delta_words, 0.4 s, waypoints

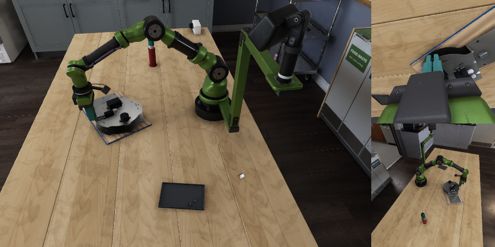R -386 690 842, 2 100 2, -18 -1 98, 6. Camera 765, 0 65 76, 100 0 0

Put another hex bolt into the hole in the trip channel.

R left 1 down 1 near 2 cw 1 close 6
